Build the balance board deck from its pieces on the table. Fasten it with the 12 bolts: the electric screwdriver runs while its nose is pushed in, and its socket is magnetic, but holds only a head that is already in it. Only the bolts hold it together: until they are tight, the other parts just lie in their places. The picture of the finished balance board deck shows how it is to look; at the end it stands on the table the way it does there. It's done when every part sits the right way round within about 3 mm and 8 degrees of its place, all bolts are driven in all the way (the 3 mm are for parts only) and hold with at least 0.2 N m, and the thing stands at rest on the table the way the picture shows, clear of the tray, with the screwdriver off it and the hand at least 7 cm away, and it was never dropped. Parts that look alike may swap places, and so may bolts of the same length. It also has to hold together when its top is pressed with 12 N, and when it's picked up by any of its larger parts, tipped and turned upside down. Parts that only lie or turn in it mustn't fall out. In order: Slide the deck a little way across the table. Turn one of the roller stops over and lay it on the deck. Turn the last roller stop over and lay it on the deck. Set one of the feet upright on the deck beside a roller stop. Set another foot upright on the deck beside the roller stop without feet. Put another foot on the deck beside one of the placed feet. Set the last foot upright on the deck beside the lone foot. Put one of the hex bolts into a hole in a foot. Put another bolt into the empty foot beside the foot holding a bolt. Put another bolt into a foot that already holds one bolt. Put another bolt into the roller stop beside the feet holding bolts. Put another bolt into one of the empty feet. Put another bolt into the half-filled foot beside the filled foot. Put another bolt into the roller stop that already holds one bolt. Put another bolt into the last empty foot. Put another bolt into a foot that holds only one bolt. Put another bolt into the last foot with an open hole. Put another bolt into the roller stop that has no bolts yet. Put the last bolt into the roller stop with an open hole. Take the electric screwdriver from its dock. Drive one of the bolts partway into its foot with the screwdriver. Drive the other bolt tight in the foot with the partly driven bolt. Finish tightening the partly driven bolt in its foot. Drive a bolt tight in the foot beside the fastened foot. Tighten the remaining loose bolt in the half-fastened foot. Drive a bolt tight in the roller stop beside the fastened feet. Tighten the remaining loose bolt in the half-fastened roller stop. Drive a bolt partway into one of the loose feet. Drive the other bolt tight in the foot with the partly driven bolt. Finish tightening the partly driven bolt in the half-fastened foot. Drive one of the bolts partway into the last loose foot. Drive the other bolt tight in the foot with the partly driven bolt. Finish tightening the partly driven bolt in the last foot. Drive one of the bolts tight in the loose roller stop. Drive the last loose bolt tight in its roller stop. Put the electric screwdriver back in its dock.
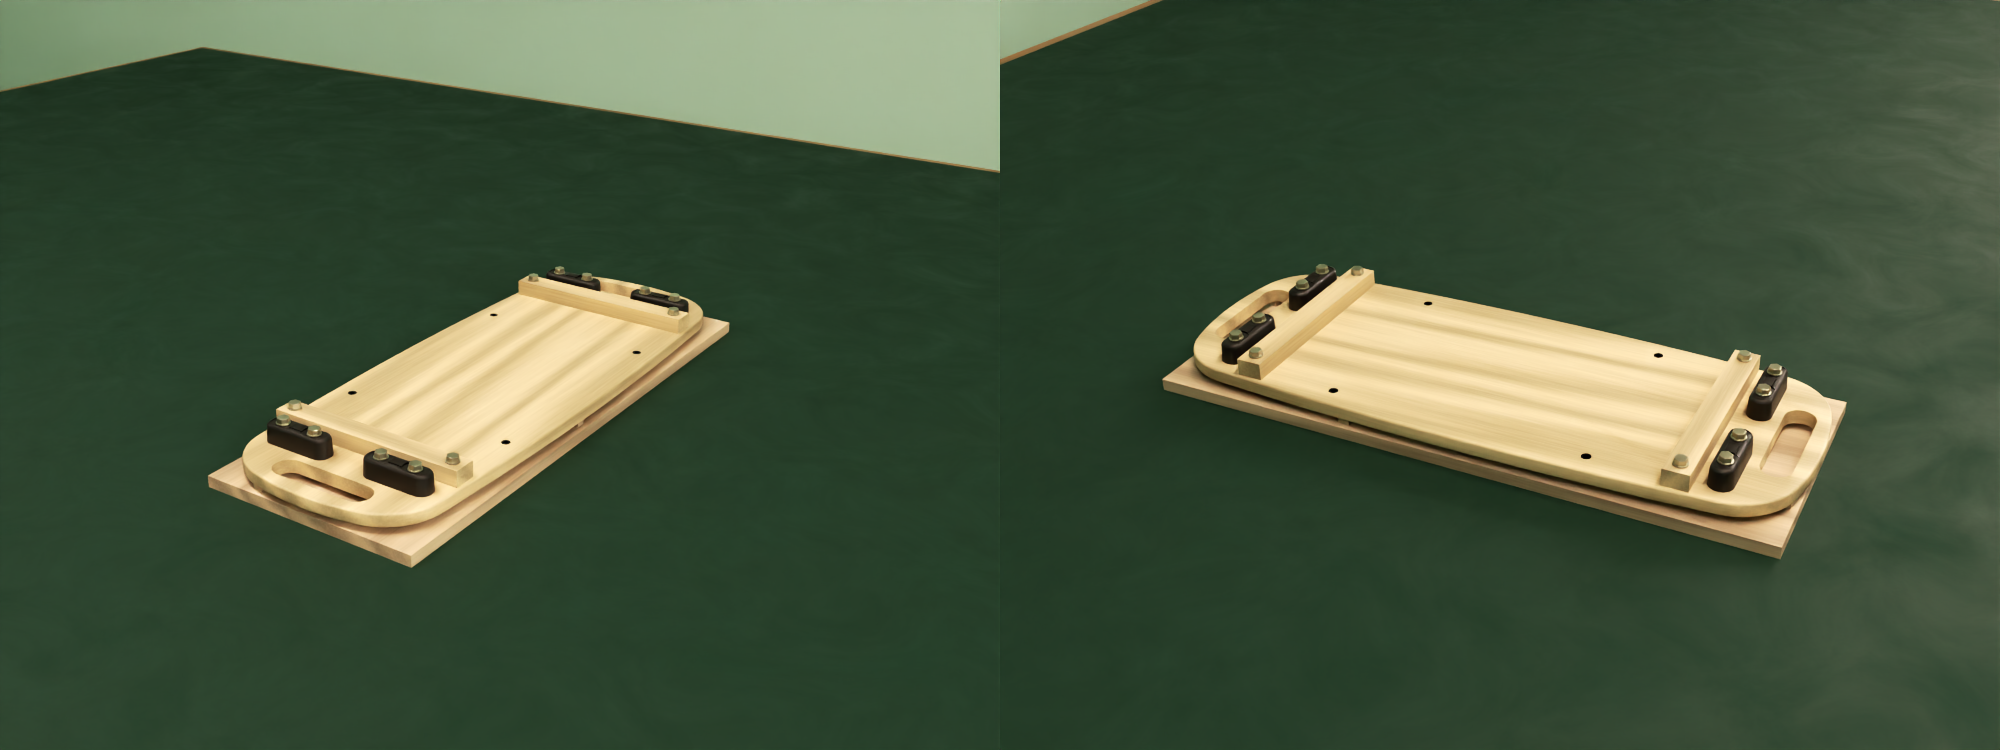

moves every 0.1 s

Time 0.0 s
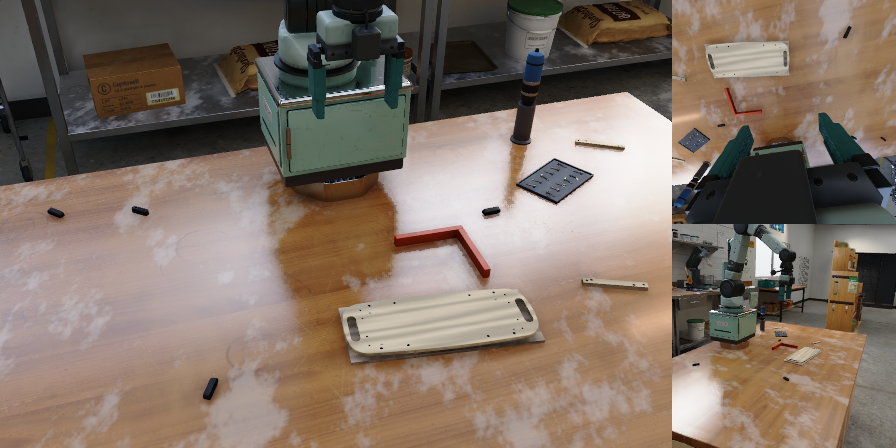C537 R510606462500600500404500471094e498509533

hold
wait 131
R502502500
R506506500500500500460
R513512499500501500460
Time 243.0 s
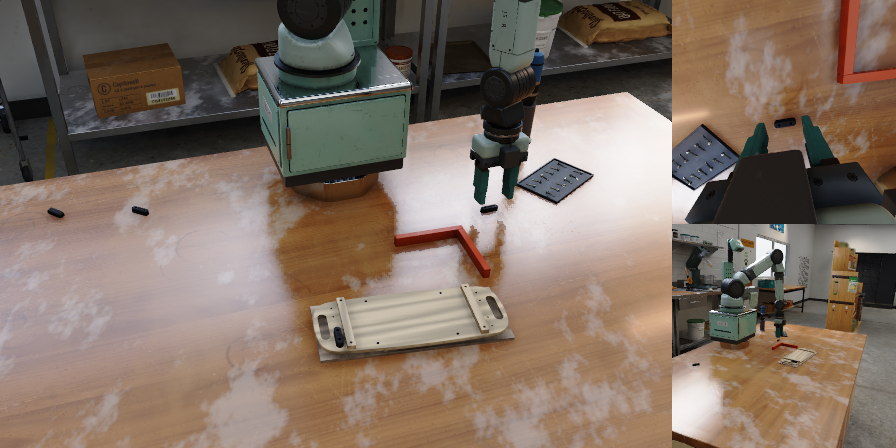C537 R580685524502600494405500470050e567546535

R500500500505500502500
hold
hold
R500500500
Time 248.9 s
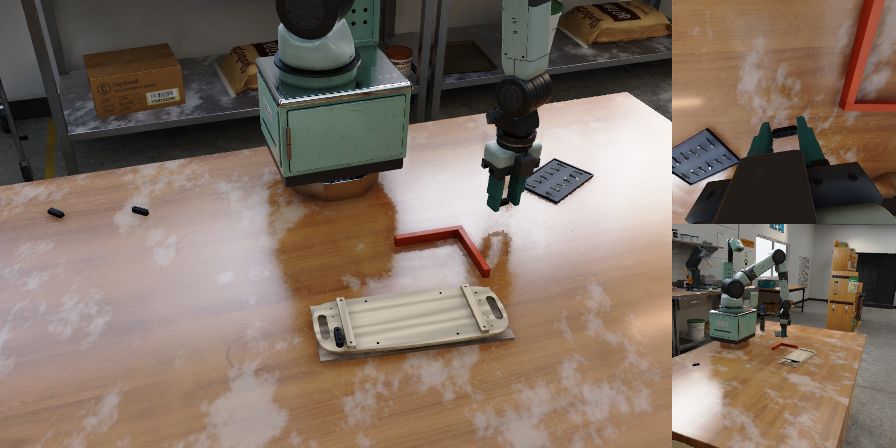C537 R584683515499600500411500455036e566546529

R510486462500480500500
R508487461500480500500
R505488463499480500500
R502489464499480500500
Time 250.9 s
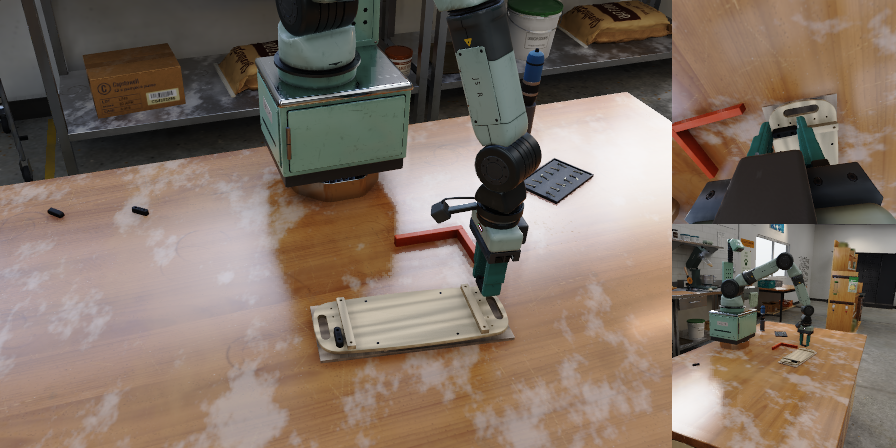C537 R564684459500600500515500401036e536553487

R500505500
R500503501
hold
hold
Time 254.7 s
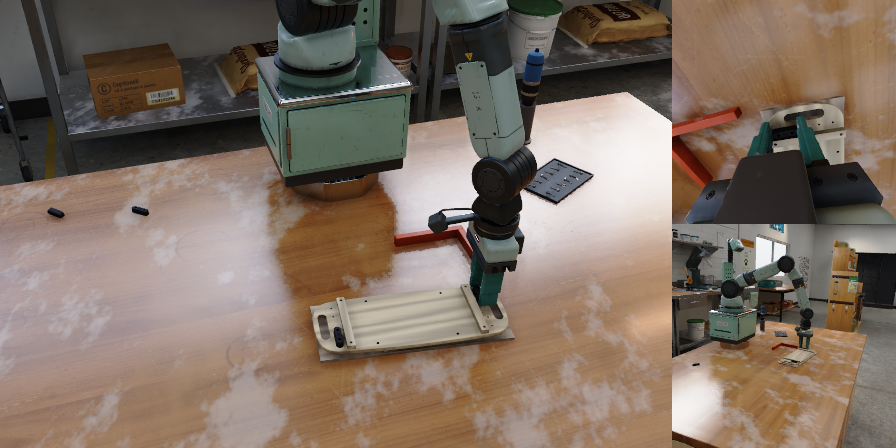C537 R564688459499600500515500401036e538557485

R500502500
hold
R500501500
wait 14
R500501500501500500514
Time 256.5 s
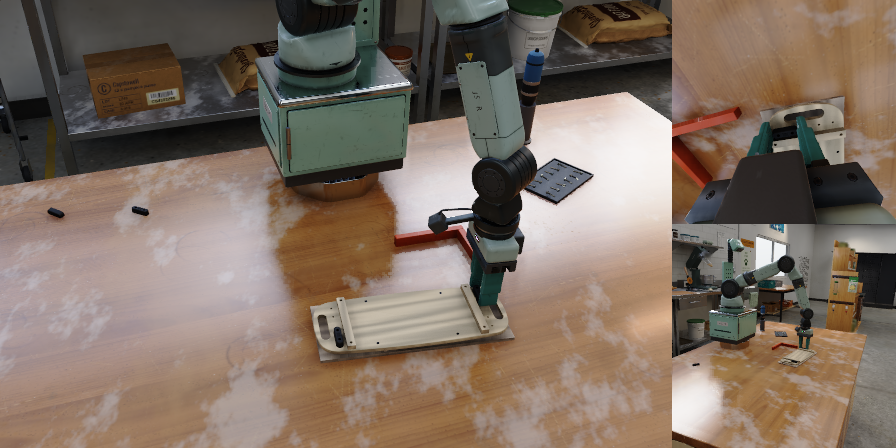C537 R564689459499600500515500401036e538557485

R500501500501500500507
hold
hold
hold
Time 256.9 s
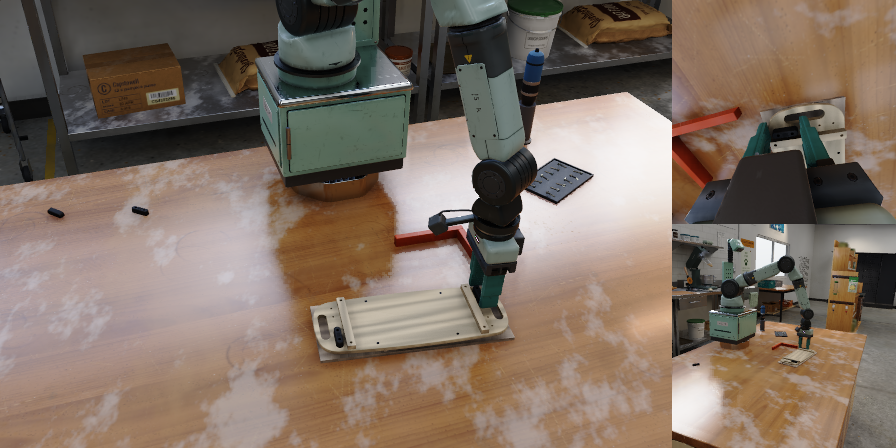C537 R564689459499600501515501401043e537557485

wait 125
R500499500
R500496500
R497493501500501500500
R492489501500503500500
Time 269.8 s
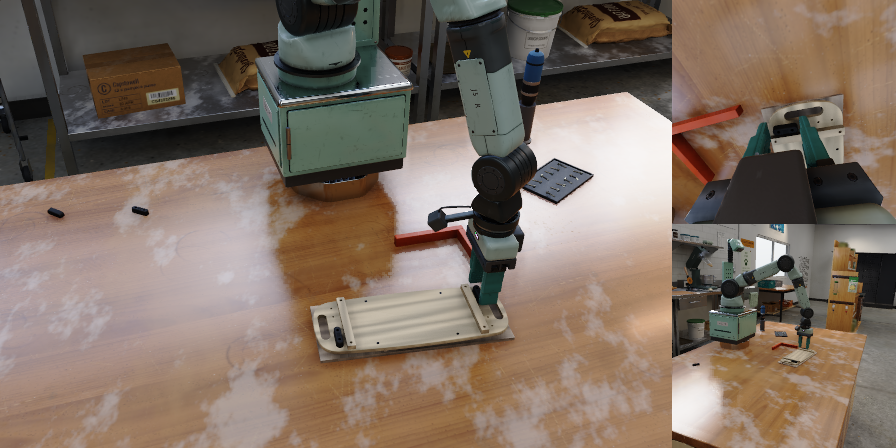C537 R563687459500600501514501401043e537556485

R484486502500505500507
R475483502500509500500
R465484505500512500500
R455484506500515499500
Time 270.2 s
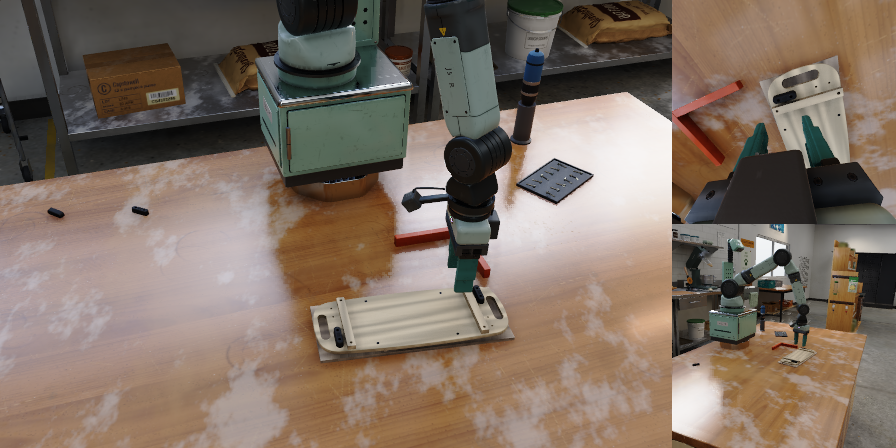C537 R552680461500600500501500400050e531549487

R450486508501517499500
R446488507501519500500
R447489508501519500500
R450489510500518500500
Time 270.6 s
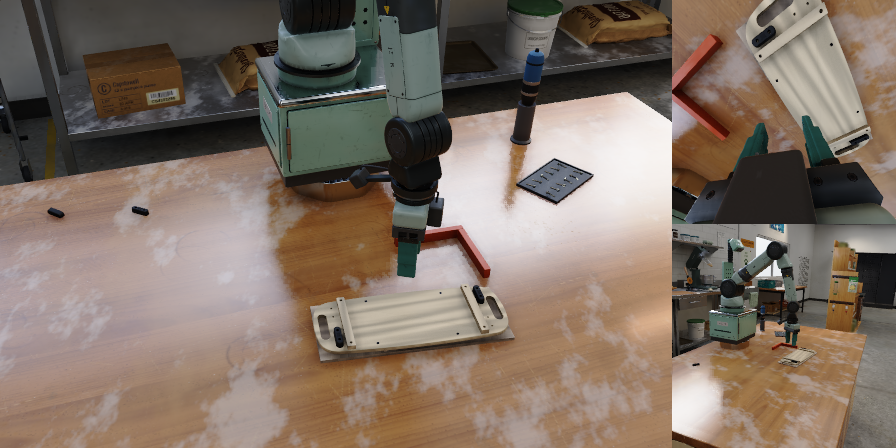C537 R531675464501600501475501403050e518541488

R450489511500519500500
R450491511500519500500
R450494511501519500500
R449496512501519500500
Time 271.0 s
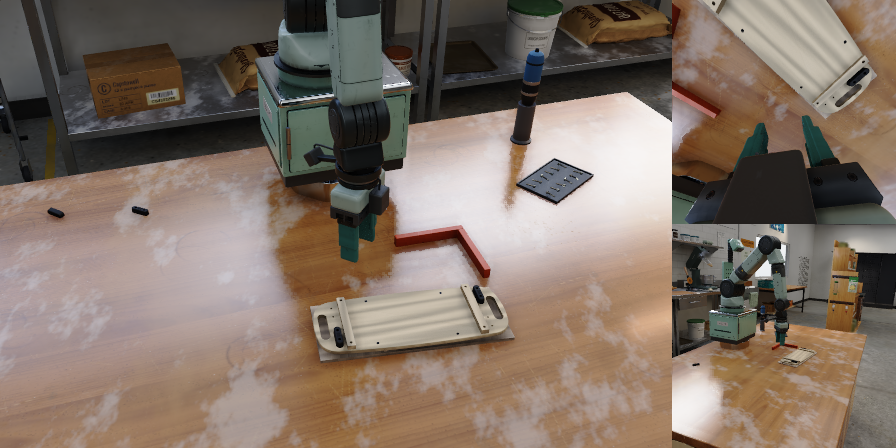C537 R510672469502600501450502414050e504535490

R448496513500519500500
R447495514500520500500
R448495516500520500500
R450498518501519500500
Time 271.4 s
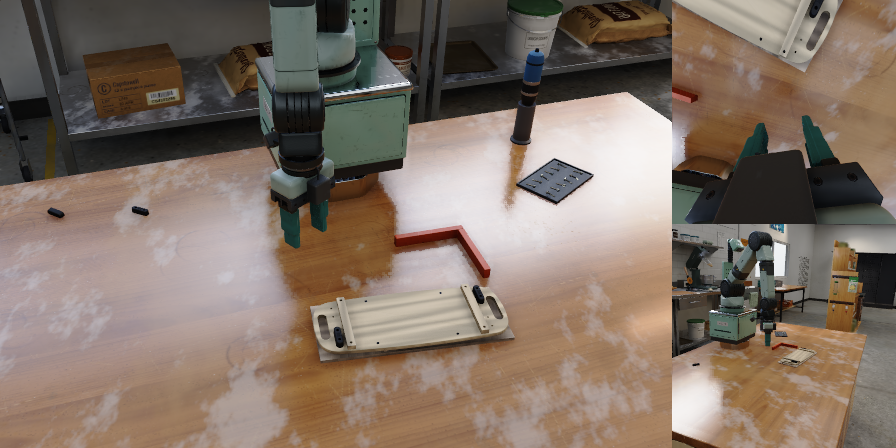C537 R489670475502600500428502431050e488532492

R450500520500519500500
R449501522500520500500
R451501524500520501500
R454502526501520501500
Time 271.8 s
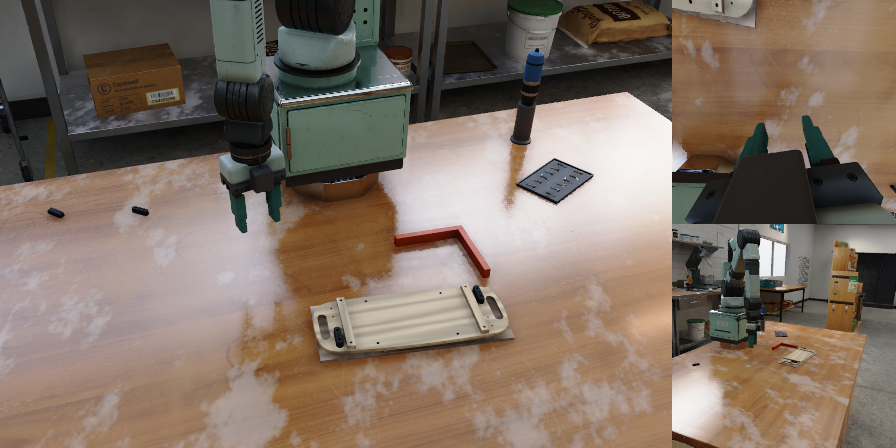C537 R471670483502600500413502451050e472531497

R456503526501519500500
R454505527500519500500
R453505528500519501500
R454506528500519501500
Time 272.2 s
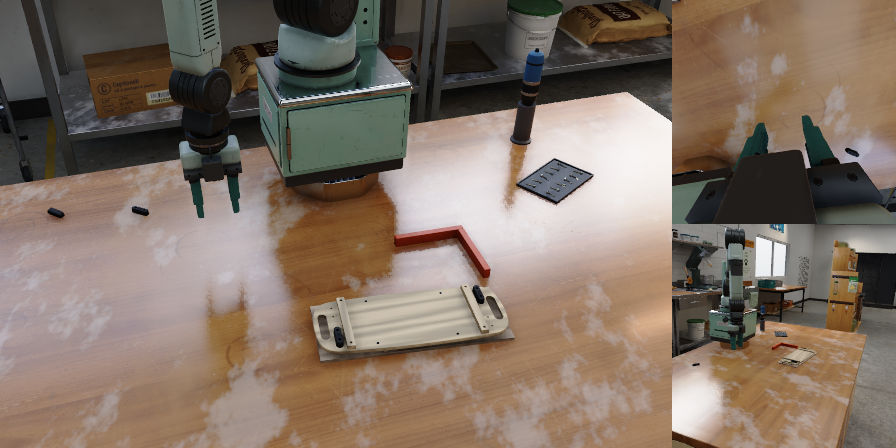C537 R450672496502600500402502480050e456532505

R455506528500519500500
R454507529501519500500
R454508529501519501500
R458510529501519501500
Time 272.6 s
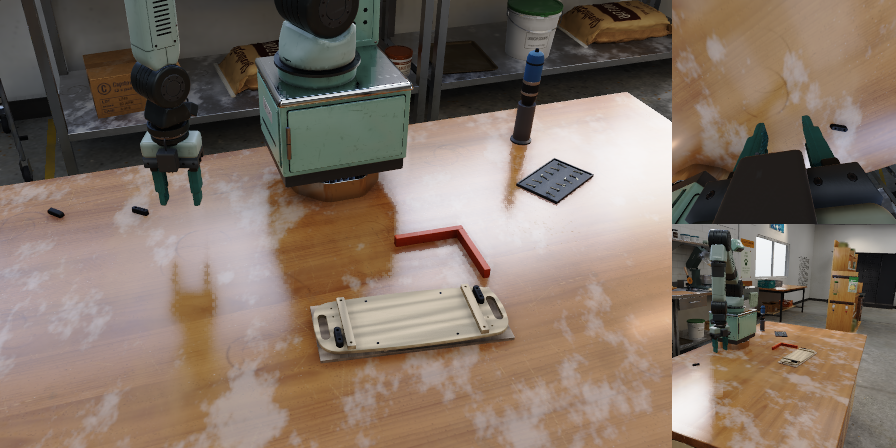C537 R432675508501600500400501507050e441535515

R459511531500519501500
R459511531500519501500
R463512529500517501500
R466513528501515500500
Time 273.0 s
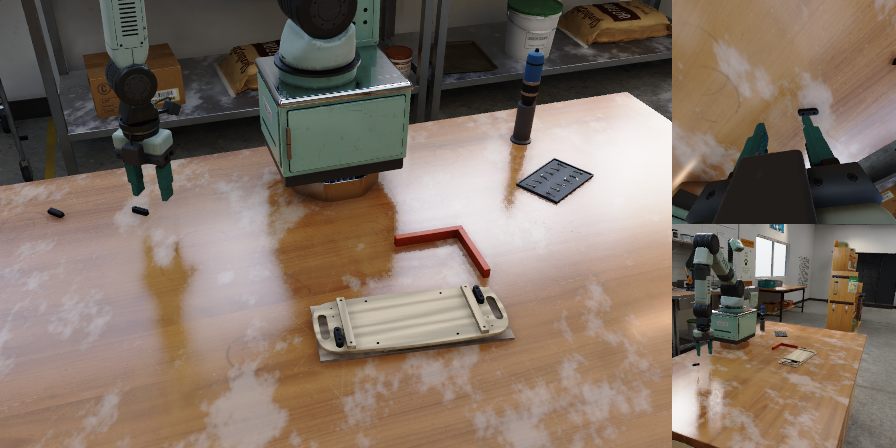C537 R417680519501600500405501530050e430541526

R474513523501511500500
R482511516500508501500
R490509510500505501500
R495506504
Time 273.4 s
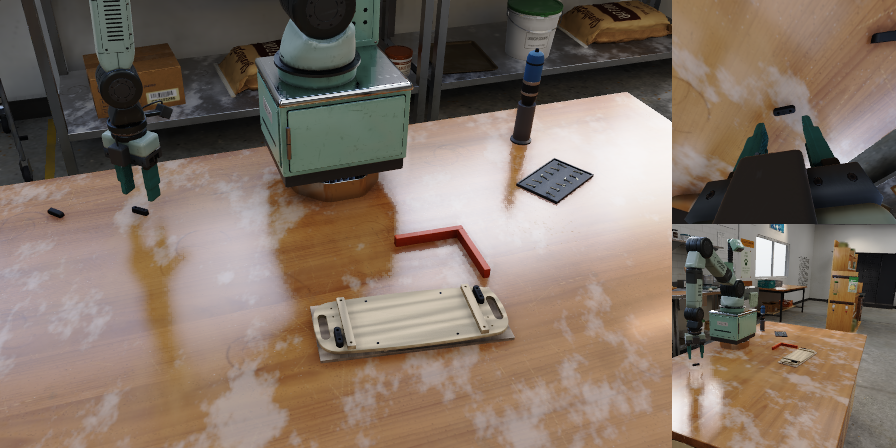C537 R409684526500600500409500542050e423545532

hold
R500501499500500500500
hold
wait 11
R500501500
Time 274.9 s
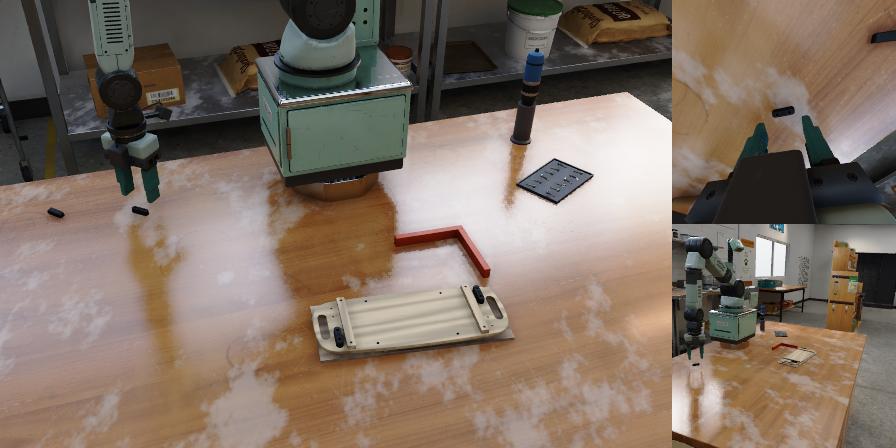C537 R409685526500600500409500542050e423546532

R500504500500499500500
R500508500
R499512500500498500500
R499513500
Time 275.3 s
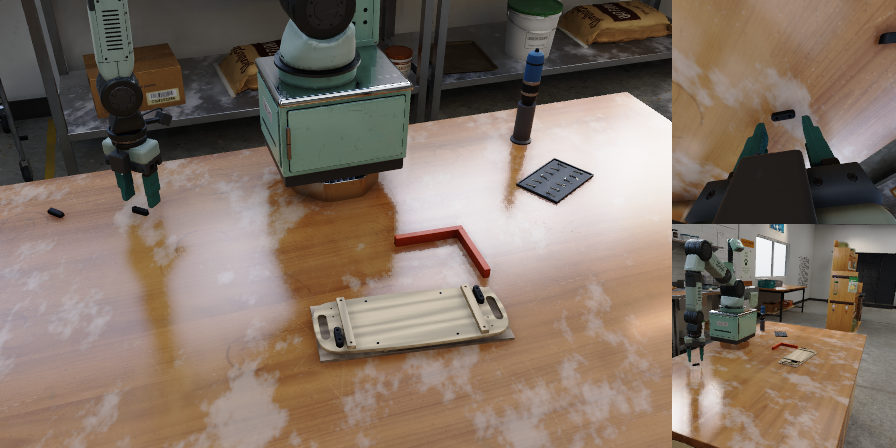C537 R409689526500600500408500540050e421549531

R499511500500499500500
R499508500
R500506500
R500504500
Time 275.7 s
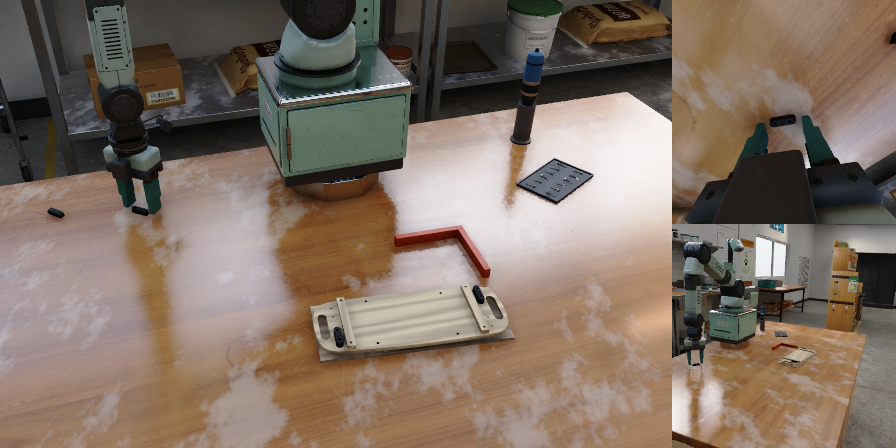C537 R409692526500600500408500540050e419552530

R500503500
hold
hold
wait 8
R500500500500500500492
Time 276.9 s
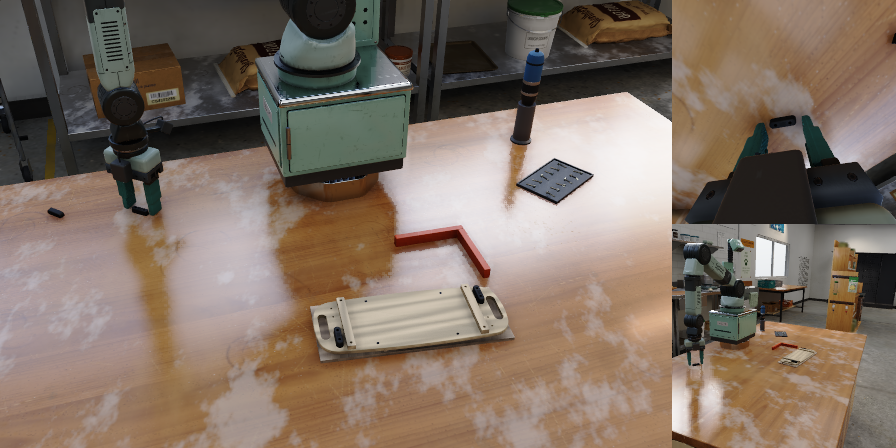C537 R409693526500600500408500540050e419553530

hold
R500500500500500500492
hold
R500500500500500500492
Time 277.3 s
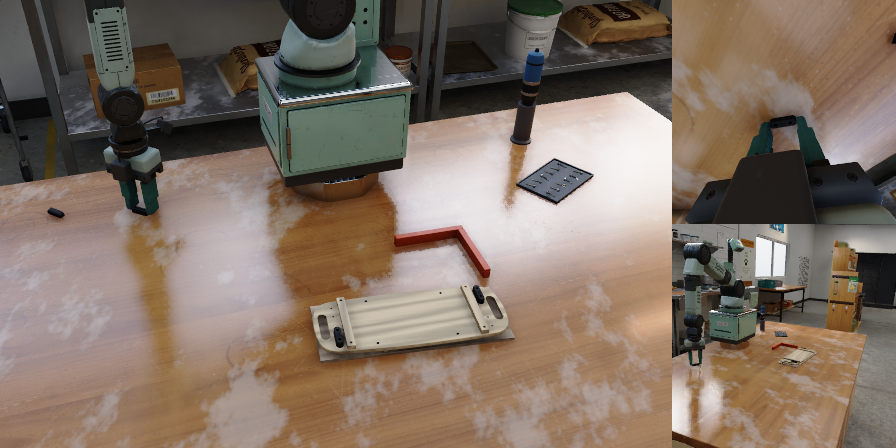C537 R409693526500600500408500540036e419553530

hold
R500500500500500500492
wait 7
R500499500
R500497500
R501494499500499500500
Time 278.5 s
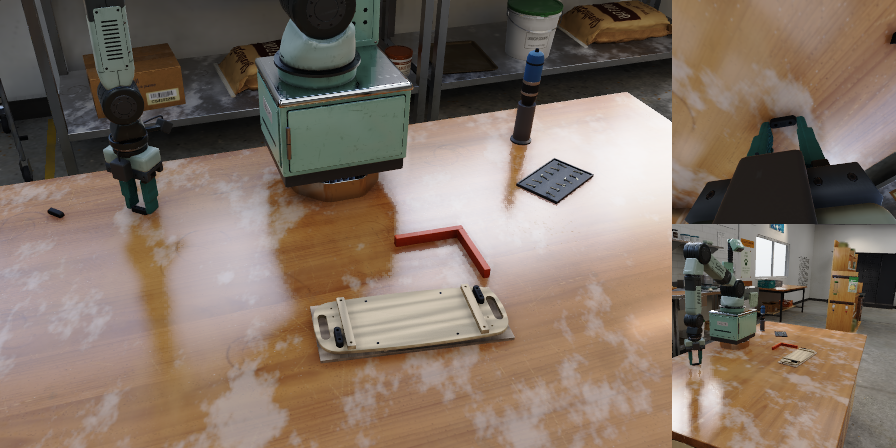C537 R409692526500600500408500540036e419553530

R504490497500497500500
R508487493500495500500
R513484488500492500500
R518483484500488500500
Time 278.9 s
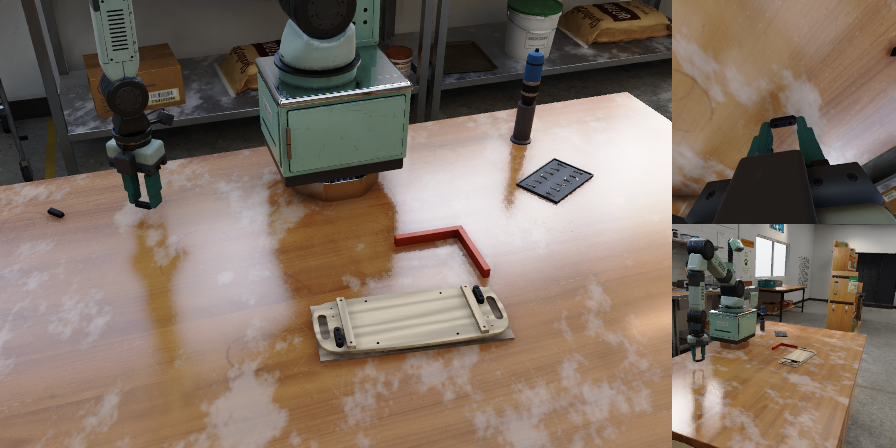C537 R413686523500600500405500531036e423548529

R525483479500484500500
R530484477500481500500
R531486475500480500500
R530487475500480500500
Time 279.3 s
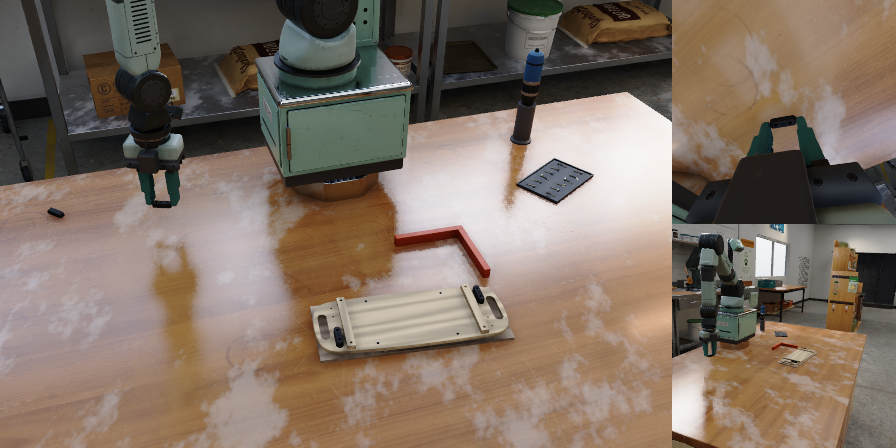C537 R424680513500600500400500505036e432541520

R530489474500480499500
R530489474500480499500
R529490475500480500500
R528490475500481500500
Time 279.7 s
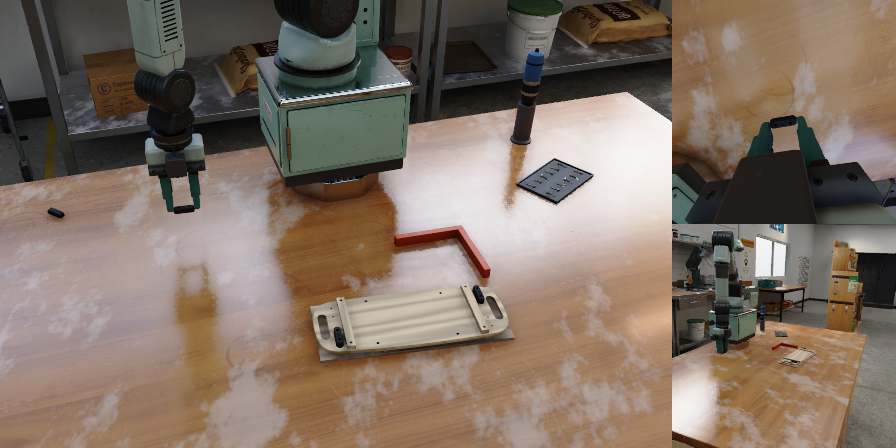C537 R436675502500600500403500476036e443536512

R529491476500481500500
R530492476500480500500
R531493475500479500500
R530494475500480500500
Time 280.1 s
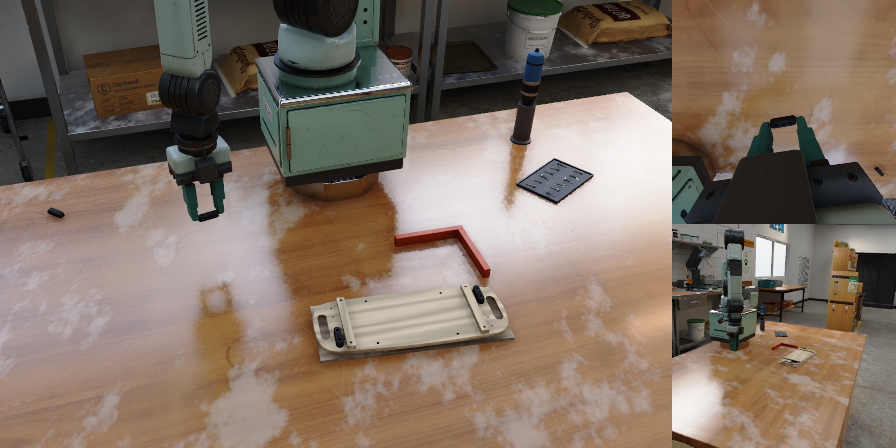C537 R449672492500600501413500450036e454533505

R530497476500480500500
R529498476500480500500
R529498476500481499500
R530498474500480499500
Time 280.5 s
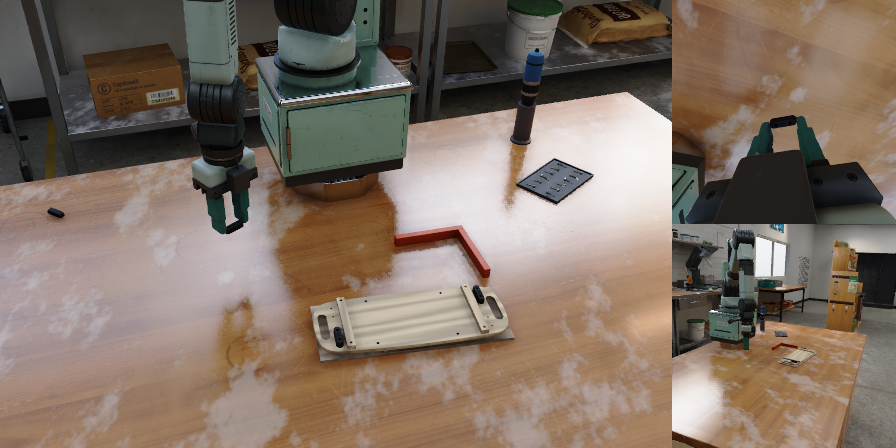C537 R461671482500600501431500428036e464533499

R532501475500480500500
R532503475500480500500
R532504476500480500500
R531504475500480500500
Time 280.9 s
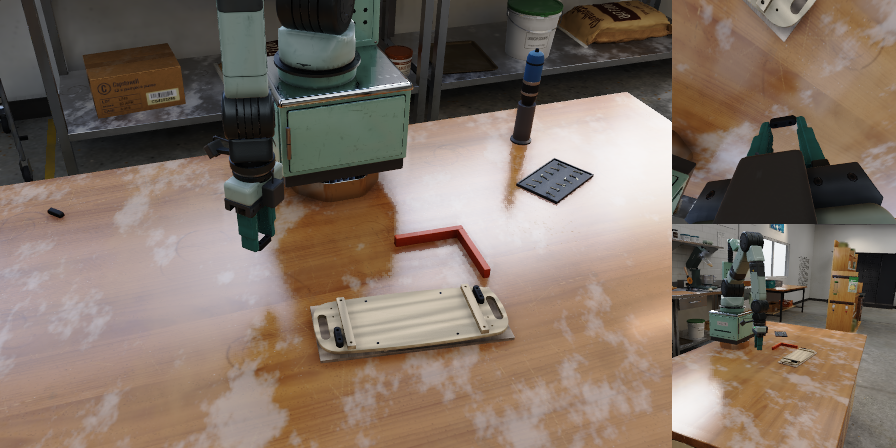C537 R473672472500600501454501411036e473534493

R531505475499480500500
R531507474500480500500
R532507475500480499500
R532507475500480499500
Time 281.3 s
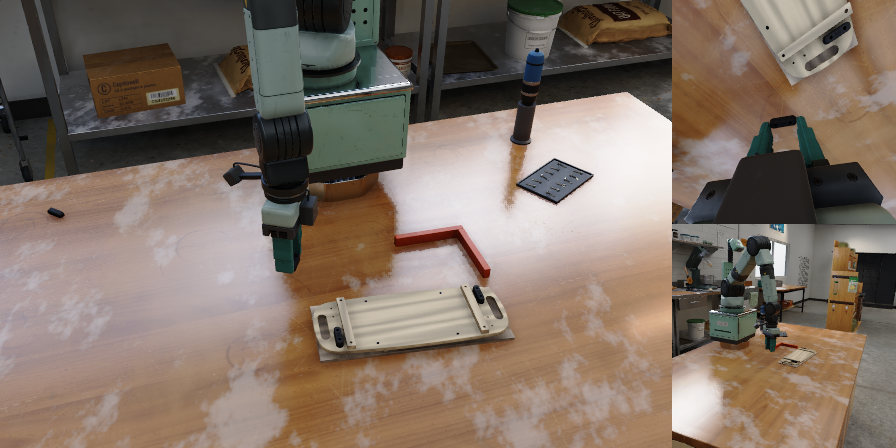C537 R486675462500600501481501402036e480538487

R530508476499480500500
R527510477499481500500
R523512479500484500500
R520513482500486500500
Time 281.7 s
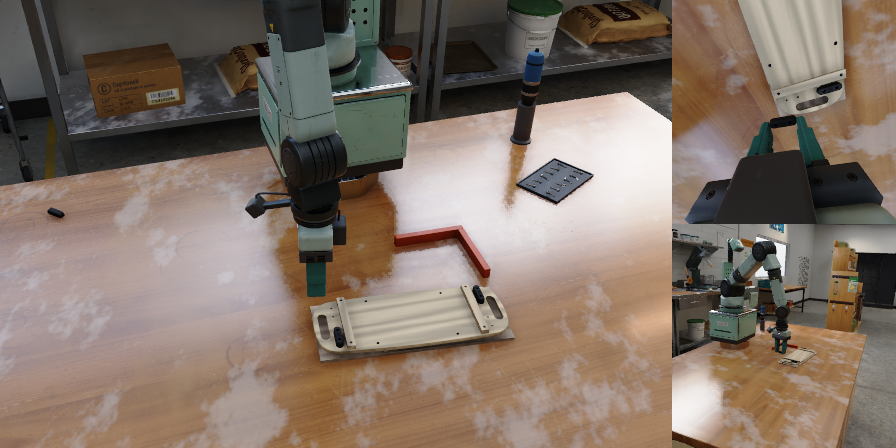C537 R497679453500600501506501400036e485544482

R515513487500490500500
R510512491499493500500
R505511495
R502508498
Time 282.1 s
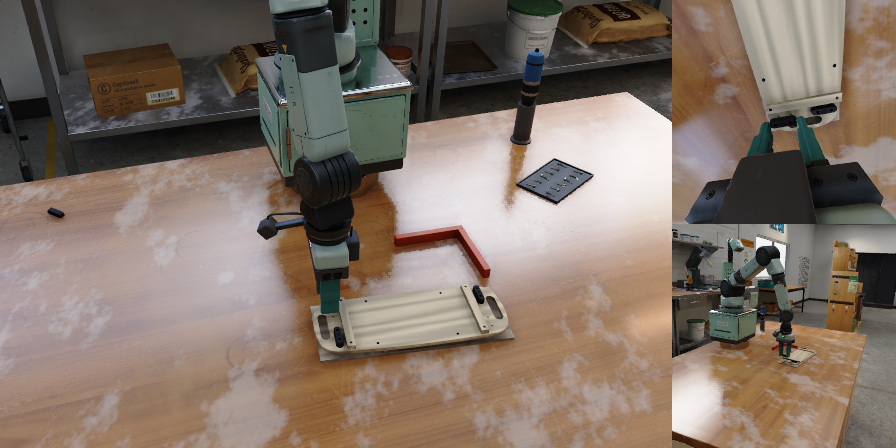C537 R500684450500600500515500401036e488549478

R500505500
R499502500
R499501500
hold
hold
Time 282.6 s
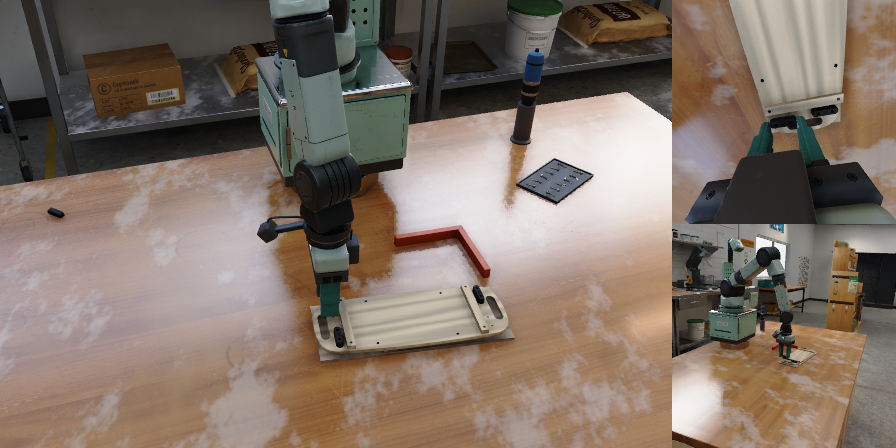C537 R500685449500600500515500401036e489550477

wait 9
R500503500
R499505500
R499507500
R499506500
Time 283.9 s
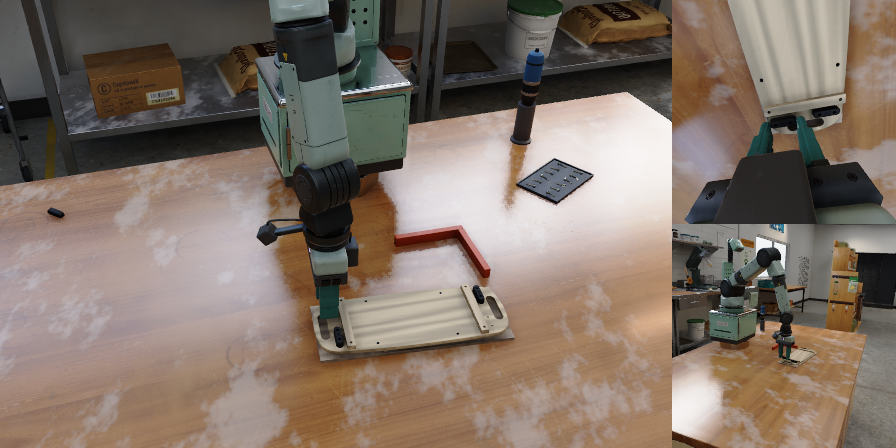C537 R500687449500600500515500401036e489552476

R500504500
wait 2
R500500500
hold
R500501499
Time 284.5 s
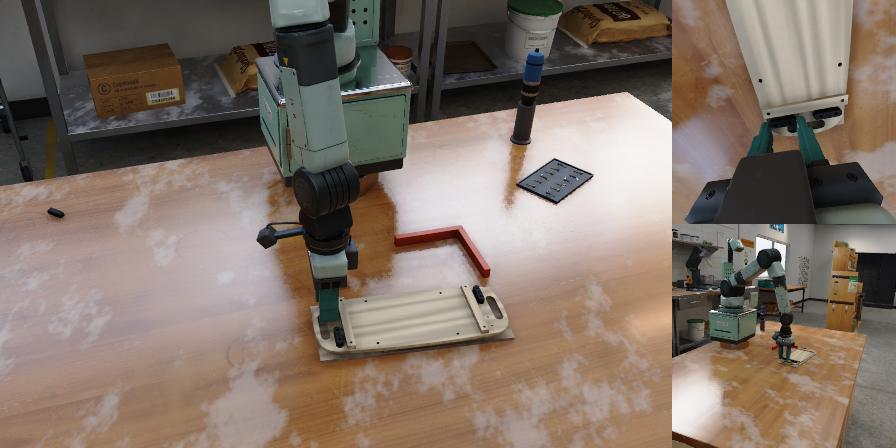C537 R500688449500600500515500401036e489553476

R499501498
R499501498
hold
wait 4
R501499500
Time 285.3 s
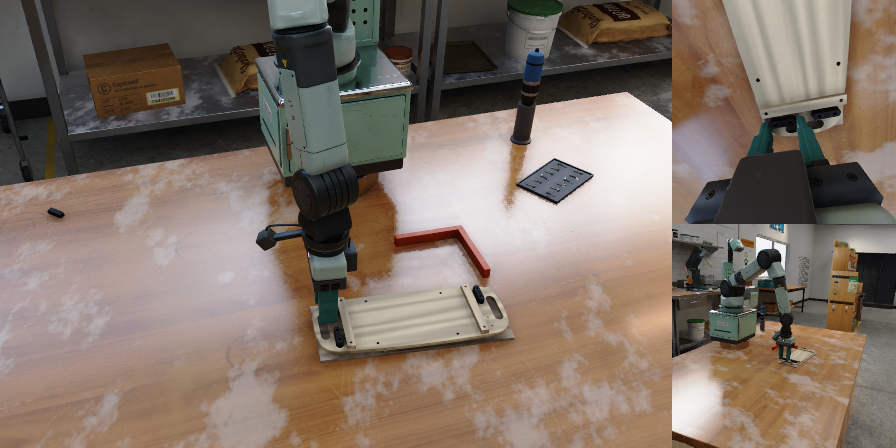C537 R500688449500600500515500401036e489553476

hold
R501499501
hold
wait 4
R500501500
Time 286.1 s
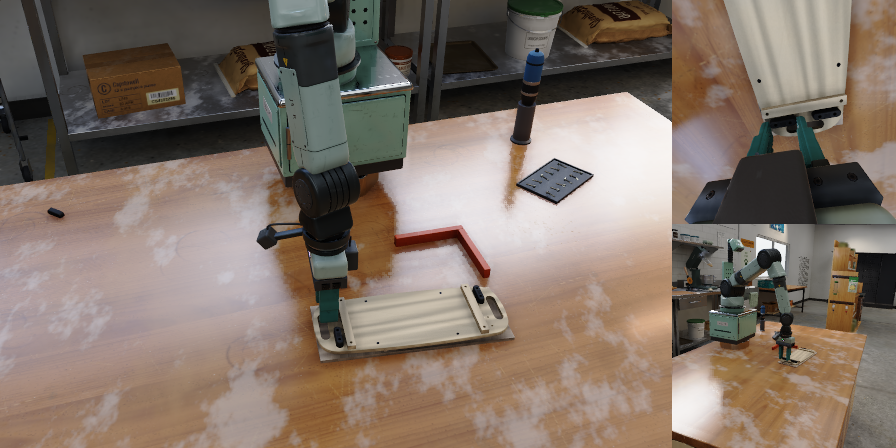C537 R500688449500600500515500401036e489553476

hold
R500501500
R500501500
R500502500
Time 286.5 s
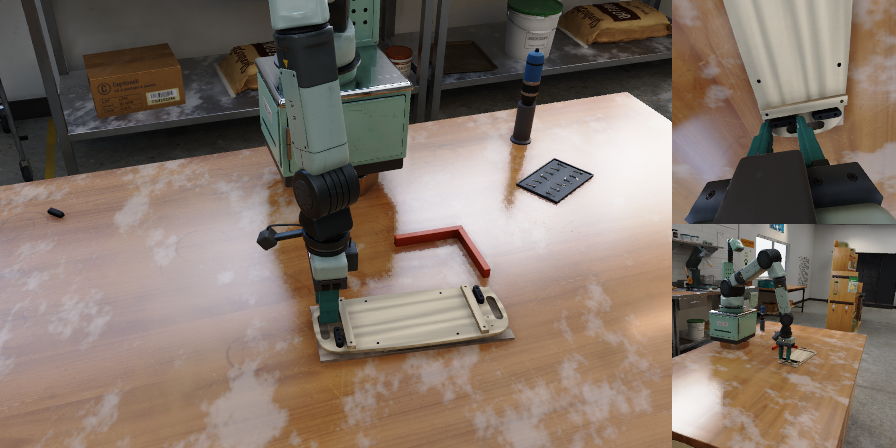C537 R500688449500600500515500401036e489553476

hold
R500501500
R500502500
hold
R500501500
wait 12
R500501500500500500514
R500501500500500500507
